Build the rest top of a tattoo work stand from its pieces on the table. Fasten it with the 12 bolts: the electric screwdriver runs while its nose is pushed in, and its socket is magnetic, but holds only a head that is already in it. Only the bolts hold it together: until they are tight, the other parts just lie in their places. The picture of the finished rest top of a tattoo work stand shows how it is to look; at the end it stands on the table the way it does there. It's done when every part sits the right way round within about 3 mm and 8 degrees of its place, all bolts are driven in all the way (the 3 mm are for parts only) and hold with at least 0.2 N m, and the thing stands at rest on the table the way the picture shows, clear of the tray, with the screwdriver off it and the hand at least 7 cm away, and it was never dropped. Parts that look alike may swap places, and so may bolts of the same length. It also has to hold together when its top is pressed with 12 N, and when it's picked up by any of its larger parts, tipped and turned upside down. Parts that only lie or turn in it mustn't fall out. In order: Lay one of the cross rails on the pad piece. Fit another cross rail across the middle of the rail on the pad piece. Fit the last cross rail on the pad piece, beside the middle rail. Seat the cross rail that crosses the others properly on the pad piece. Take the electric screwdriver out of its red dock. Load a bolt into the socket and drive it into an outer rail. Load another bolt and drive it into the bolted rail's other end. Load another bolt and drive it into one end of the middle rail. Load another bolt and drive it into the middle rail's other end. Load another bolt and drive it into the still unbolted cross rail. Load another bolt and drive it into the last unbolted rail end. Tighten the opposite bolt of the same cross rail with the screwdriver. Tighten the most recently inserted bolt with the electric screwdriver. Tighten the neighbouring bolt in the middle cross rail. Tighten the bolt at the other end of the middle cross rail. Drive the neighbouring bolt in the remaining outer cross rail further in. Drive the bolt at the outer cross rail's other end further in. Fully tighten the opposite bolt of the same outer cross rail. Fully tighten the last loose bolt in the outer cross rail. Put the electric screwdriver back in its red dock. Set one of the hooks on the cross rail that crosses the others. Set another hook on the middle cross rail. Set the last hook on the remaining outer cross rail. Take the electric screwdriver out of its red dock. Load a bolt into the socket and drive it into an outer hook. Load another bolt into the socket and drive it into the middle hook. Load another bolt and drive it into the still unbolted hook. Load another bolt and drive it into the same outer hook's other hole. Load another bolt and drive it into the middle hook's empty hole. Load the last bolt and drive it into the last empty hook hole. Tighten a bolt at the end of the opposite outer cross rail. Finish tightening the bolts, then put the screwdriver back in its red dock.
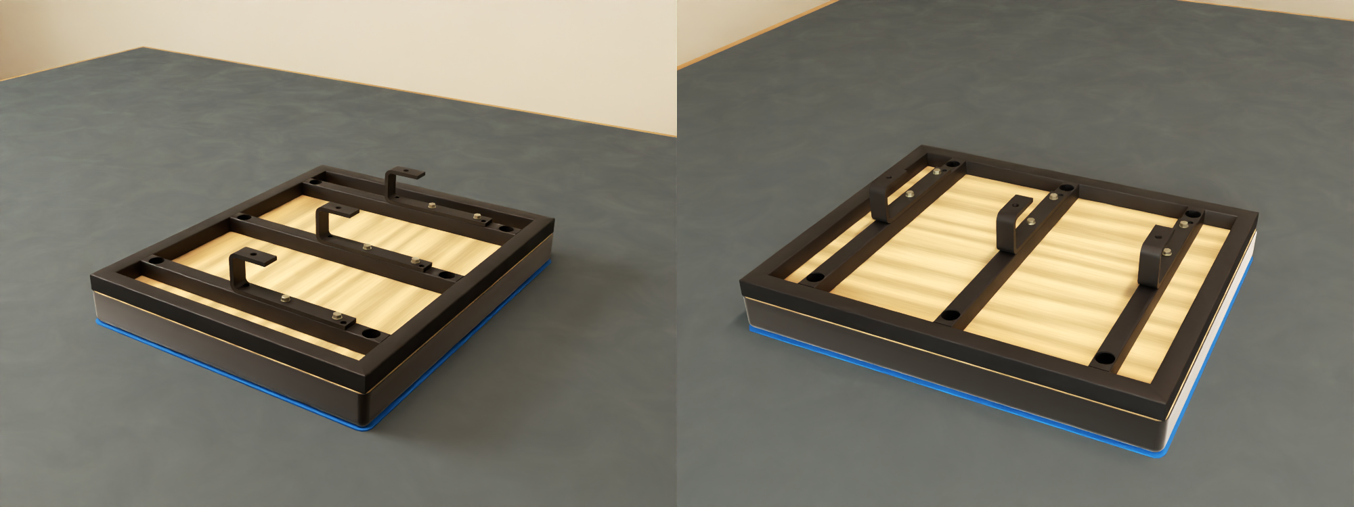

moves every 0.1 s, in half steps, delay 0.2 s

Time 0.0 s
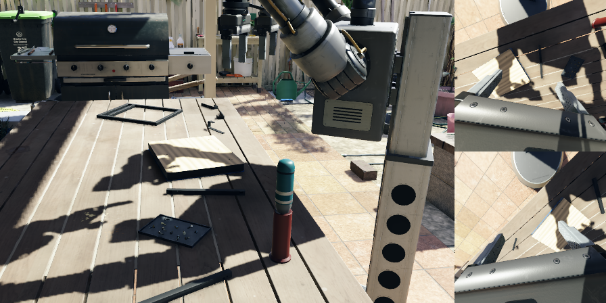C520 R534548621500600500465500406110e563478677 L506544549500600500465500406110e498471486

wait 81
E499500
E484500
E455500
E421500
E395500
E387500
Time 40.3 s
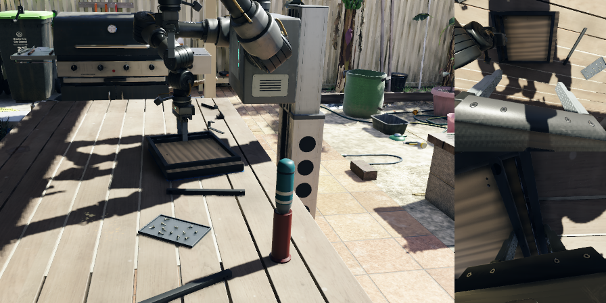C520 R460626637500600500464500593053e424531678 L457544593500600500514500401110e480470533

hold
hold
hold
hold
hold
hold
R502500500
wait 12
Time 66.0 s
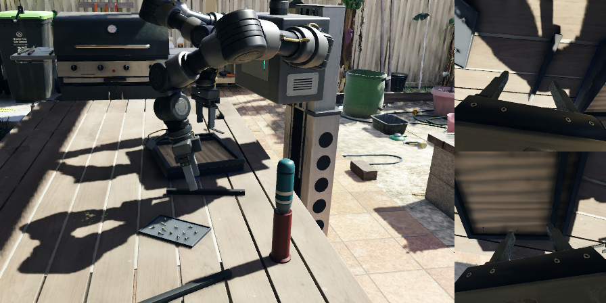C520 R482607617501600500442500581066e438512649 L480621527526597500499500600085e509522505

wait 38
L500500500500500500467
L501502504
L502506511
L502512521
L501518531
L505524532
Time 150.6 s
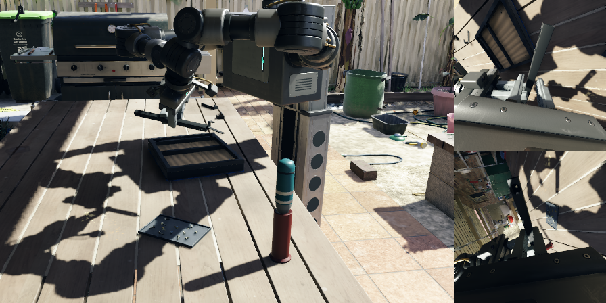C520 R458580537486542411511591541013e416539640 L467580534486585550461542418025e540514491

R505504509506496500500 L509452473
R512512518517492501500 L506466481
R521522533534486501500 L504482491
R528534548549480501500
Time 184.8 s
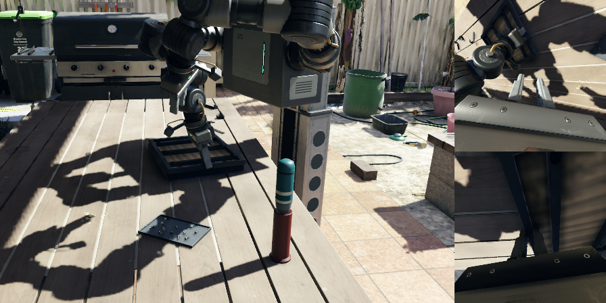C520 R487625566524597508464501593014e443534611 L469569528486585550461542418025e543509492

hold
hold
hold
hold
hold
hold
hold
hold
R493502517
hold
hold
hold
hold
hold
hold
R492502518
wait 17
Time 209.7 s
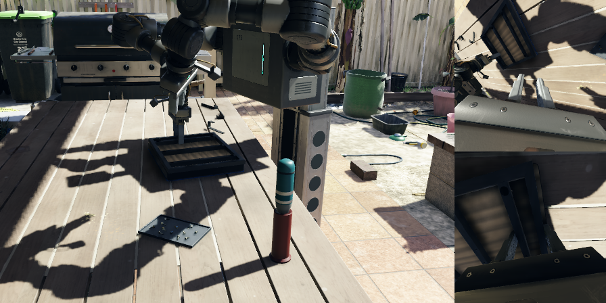C520 R457626628499600501464498593053e410530653 L468569528486585550461542418025e542510492

R500494500
R502494501495500496500
hold
hold
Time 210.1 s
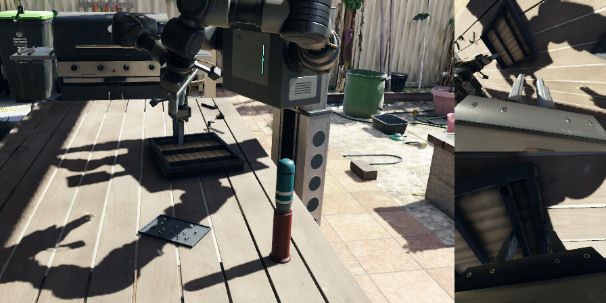C520 R457625628499600501464499593053e410530654 L468569528486585550461542418025e542510492

hold
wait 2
R501496498
R501496498494500498500
hold
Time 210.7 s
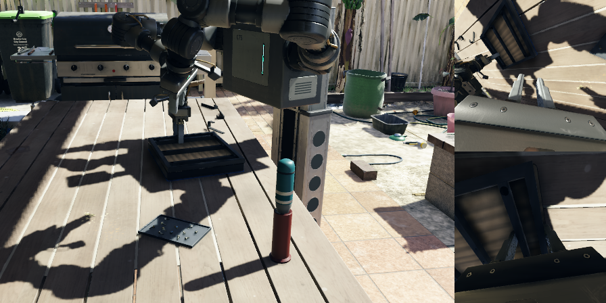C520 R457626629500600501464499593053e409530654 L468569528486585550461542418025e542510492

hold
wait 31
R502496501
R501496503
R500496504
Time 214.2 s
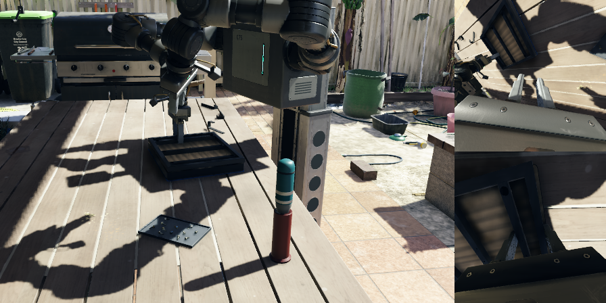C520 R457625628500600500464500593053e409530654 L468569528486585550461542418025e542510492

R500498506
R500498504497500497500
R500498504
hold
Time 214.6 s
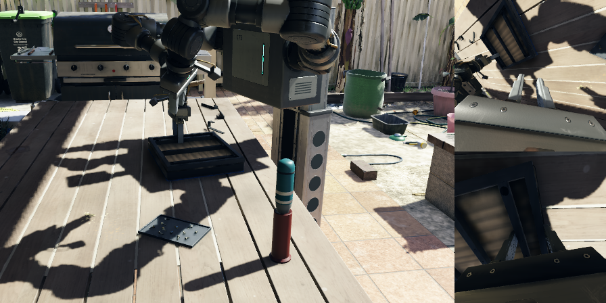C520 R457626629500600500464500593053e409531656 L468569528486585550461542418025e542510492

R501500503
hold
R500502500
R501500498
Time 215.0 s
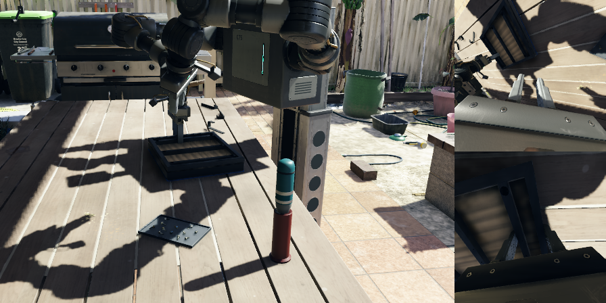C520 R457626630500600500464500593053e409531656 L468569528486585550461542418025e542510492

hold
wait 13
R499498502
hold
hold
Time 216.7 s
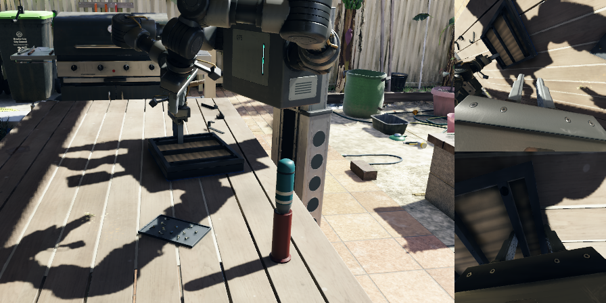C520 R457626630500600500464500593053e409532656 L468569528486585550461542418025e542510492

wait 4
R500498500
R501498498
R502498496
hold
hold
hold
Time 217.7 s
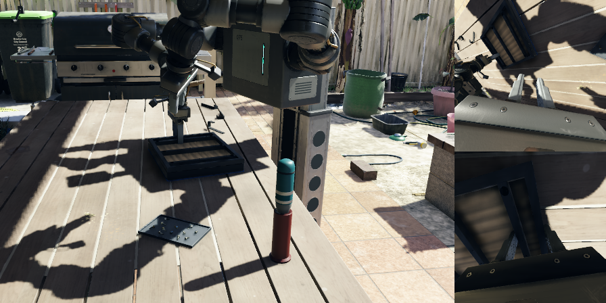C520 R457626630500600500464500593053e409532656 L468569528486585550461542418025e542510492

hold
hold
hold
R501498498
R500498500
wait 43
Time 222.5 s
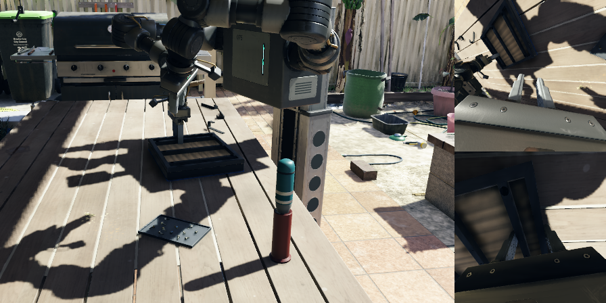C520 R457627630500600500464500593053e409532656 L468569528486585550461542418025e542510492

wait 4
R502500501499500497500
hold
hold
R502502501500500500500
hold
hold
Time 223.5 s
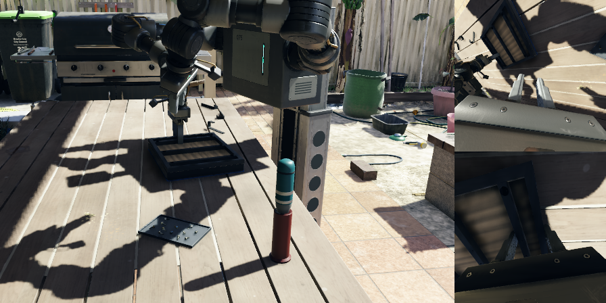C520 R457627630500600500464500593053e409532656 L468569528486585550461542418025e542509492

hold
hold
hold
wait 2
R500500500499500497514
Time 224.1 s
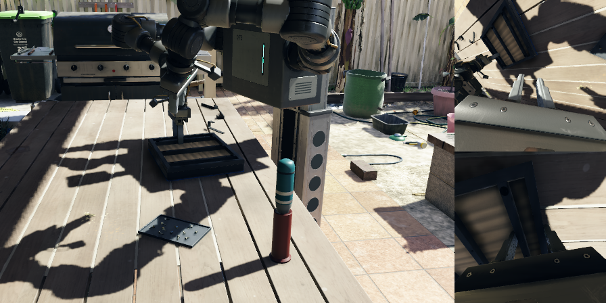C520 R457627630500600500464500593053e409532655 L468569528486585550461542418025e542510492

R500504500502500501513
hold
hold
hold
R500496500
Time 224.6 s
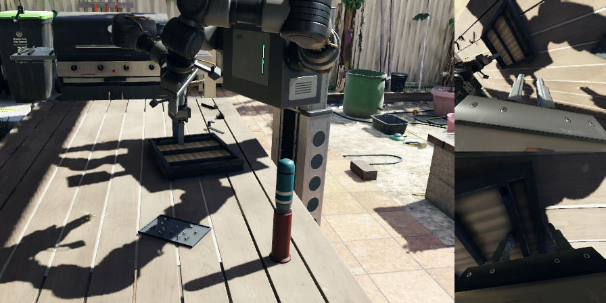C520 R457627630499600501464499593066e409532655 L468569528486585550461542418025e542509492

R502488501
R500470500
R500450500
R500432500e508426508
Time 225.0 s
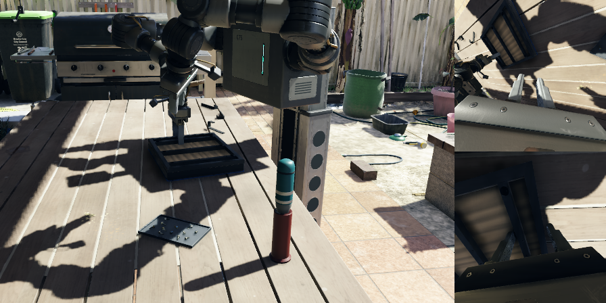C520 R457626630500600501464499593066e409531655 L468569528486585550461542418025e542510492

R502422501
R502430501
R502448501
R500470500
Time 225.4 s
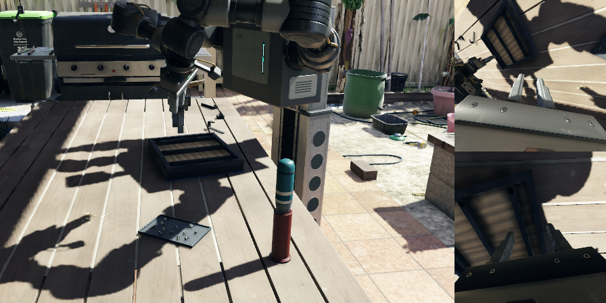C520 R457612630499600501464499593066e411515657 L468569528486585550461542418025e542509492

hold
hold
hold
hold
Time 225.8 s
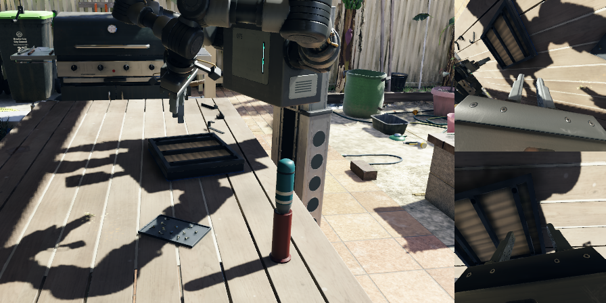C520 R457607630499600501464499593066e411511659 L468569528486585550461542418025e542509492

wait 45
B499500503
R500500496500498500500 L506500496500498500500 B498500509
R503498488500496500500 L518500488500496500500 B495500519
R505498478500494500500 L530498480500492500500 B493500529
